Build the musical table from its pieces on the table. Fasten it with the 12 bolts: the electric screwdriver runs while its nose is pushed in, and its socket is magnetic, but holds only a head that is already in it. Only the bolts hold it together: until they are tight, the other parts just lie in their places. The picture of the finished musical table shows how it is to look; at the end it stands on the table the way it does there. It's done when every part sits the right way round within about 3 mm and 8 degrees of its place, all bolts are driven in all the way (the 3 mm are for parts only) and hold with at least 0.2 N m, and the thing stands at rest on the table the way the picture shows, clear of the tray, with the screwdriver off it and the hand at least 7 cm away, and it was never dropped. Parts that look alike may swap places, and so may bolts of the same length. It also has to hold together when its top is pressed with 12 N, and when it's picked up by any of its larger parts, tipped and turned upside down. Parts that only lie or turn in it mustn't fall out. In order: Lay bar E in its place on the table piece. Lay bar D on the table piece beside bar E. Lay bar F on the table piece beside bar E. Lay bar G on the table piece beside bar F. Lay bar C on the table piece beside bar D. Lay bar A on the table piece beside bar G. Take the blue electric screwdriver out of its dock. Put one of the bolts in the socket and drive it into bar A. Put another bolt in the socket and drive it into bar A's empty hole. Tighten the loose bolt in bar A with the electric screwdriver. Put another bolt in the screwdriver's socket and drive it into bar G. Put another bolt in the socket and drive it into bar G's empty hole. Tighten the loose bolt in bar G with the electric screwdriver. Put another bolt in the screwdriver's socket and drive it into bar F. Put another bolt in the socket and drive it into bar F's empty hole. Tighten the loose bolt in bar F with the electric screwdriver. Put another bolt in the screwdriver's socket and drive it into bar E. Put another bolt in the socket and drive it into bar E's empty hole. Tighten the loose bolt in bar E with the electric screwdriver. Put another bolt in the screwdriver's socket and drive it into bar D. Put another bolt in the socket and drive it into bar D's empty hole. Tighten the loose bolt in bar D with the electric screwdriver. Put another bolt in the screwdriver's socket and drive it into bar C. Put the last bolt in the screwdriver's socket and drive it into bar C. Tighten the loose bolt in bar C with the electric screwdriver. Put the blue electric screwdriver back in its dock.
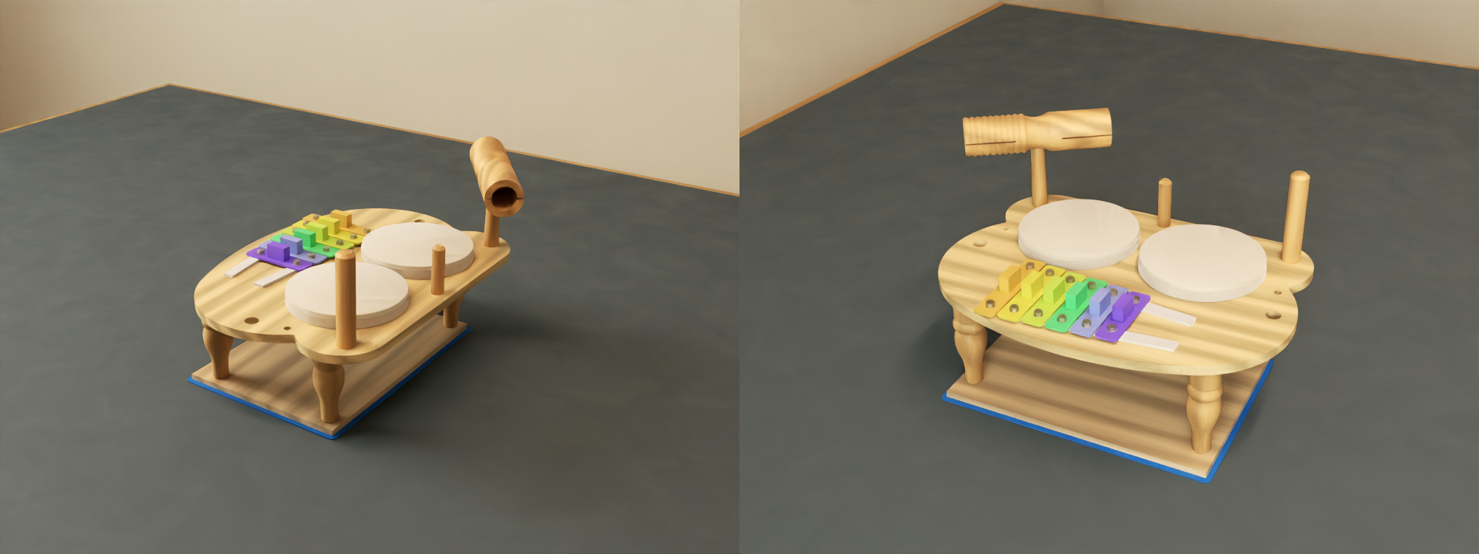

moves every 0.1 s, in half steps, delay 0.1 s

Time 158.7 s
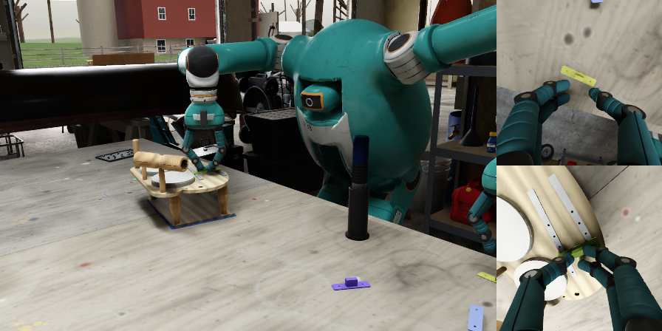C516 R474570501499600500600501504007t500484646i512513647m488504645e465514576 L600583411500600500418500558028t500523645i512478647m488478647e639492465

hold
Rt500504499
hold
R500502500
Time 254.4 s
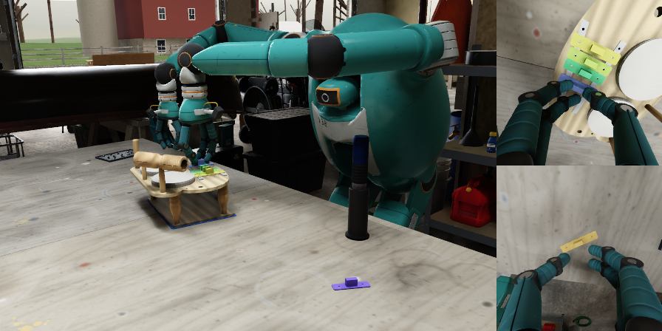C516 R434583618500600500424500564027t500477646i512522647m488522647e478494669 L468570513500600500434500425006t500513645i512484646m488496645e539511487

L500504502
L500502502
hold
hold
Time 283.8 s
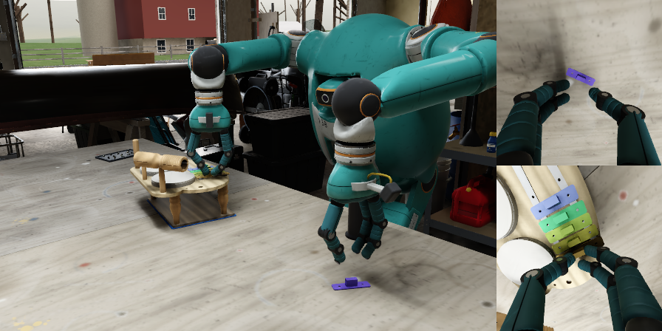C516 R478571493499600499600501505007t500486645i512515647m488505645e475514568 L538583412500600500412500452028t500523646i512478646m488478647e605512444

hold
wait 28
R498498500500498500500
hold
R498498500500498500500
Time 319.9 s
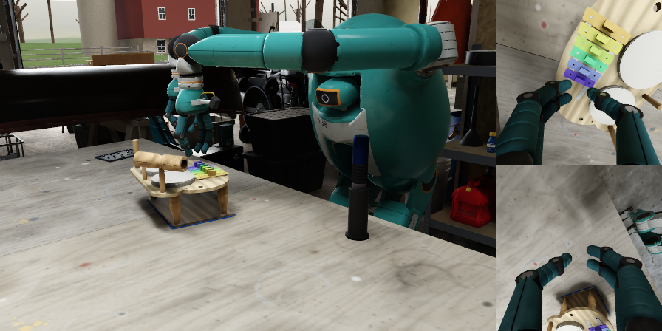C516 R451563587499600499600501508021t500480645i512519646m488519647e470498659 L466564517500600500436500423022t500520646i512481647m488481647e536507491

hold
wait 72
B500498500
B500494500
B500488500
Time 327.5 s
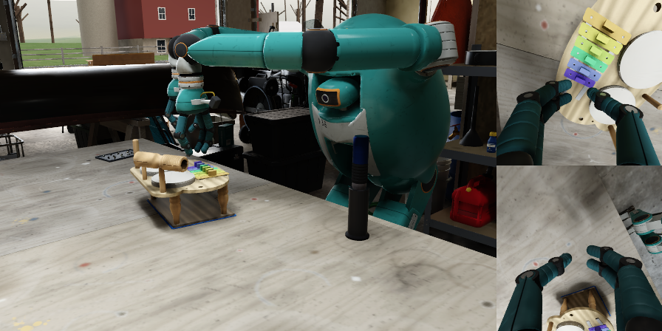C516 R450563588499600500600501508021t500480645i512519646m488519647e469498660 L465564518500600500436500423022t500520646i512481647m488481647e536508492

B500482500
B500477501
B500473501
B500469501
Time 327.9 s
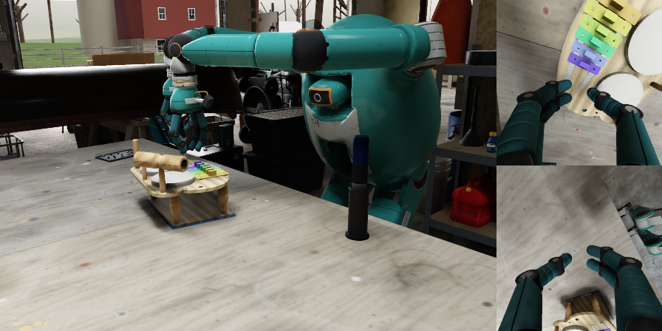C516 R444563595499600500600501508021t500480645i512519646m488519647e463498668 L460564525500600500437500423022t500520646i512481647m488481647e530508500

B500467500
B500465500
B501465501
B501466501
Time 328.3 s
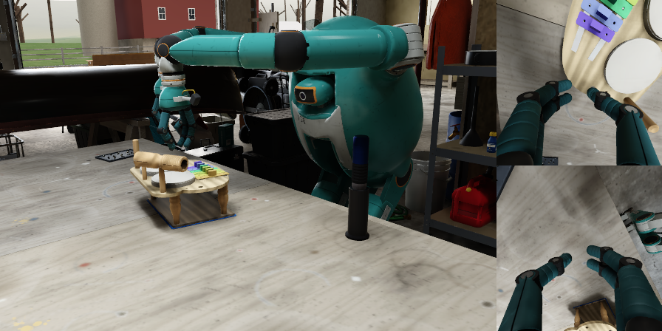C516 R434563608499600499600501508021t500480645i512519646m488519647e454498679 L449564538500600500437500423022t500520646i512481647m488481647e521508512

B500468501
B500470500
B500473500
B500478500
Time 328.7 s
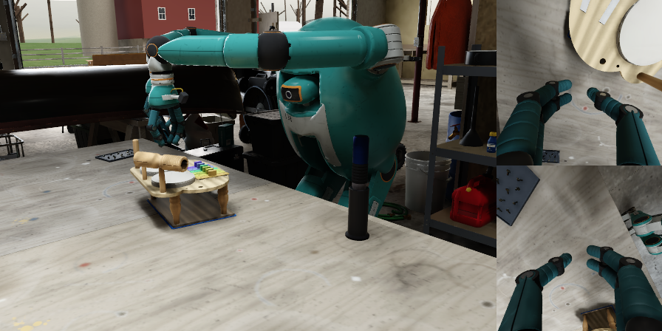C516 R426563619499600499600501508021t500480645i512519646m488519647e446498690 L441564548500600500437500423022t500520646i512481647m488481647e513508522

L500500498 B500483501
B500489501
B500495500
hold
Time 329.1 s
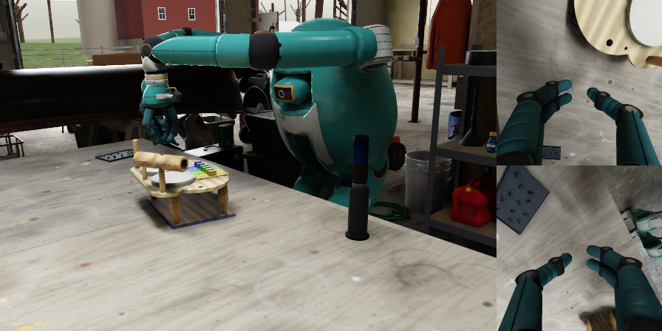C516 R423564622499600499600501508021t500480645i512519646m488519647e442498694 L439564551500600500437500422022t500520646i512481647m488481647e509507526

hold
hold
hold
hold
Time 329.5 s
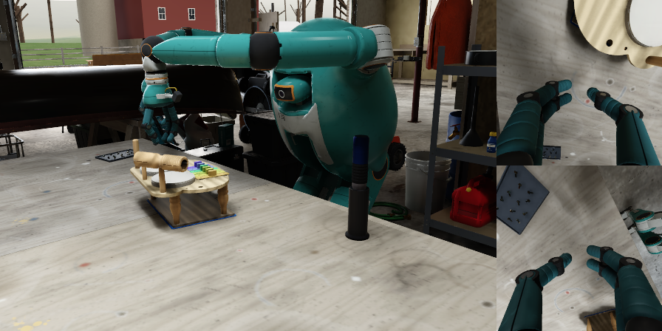C516 R423563621499600499600501508021t500480645i512519646m488519647e442498694 L439564551500600500437500422022t500520646i512481647m488481647e509507526

hold
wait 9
L504500497m500499500
L512496489500504500500
L528494476500508500500t500502500i500498500m500498500
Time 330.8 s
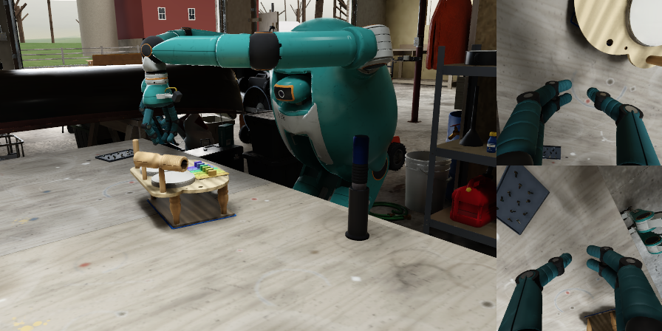C516 R423563621499600499600501508021t500480645i512519646m488519647e442498694 L440564550500600500436500423022t500520646i512481647m488481647e510507524

L549488462500512500500
L565484448500516500500t500503500i500497500m500497500
L572484441500520500500
L572486439502520500500t500503500i500497500m500497500
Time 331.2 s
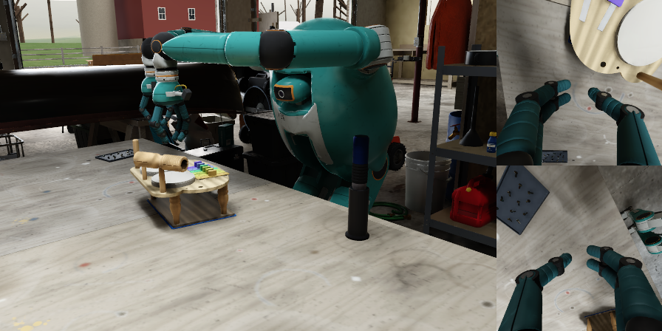C516 R423563621499600499600501508021t500480645i512519646m488519647e442498694 L451561541500600499429499430027t500523646i512479647m488479647e521506508

L574482441502520498500
L576478440500520498500t500503500i500497500m500497500
L578478440500520498500
L580478439502520498500t500503500i500497500m500497500
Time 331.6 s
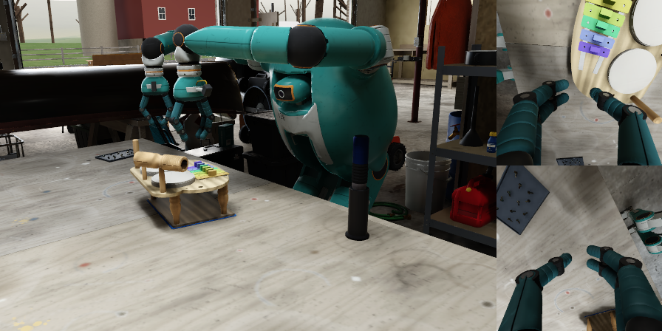C516 R423563621499600499600501508021t500480645i512519646m488519647e442498694 L470556526499600499418499443033t500526646i512475647m488475647e537504493

L580478441502520498500
L581478443500520500500t500503500i500497500m500497500
L577480444500520500500
L574482441500518498500t500503500i500497500m500497500
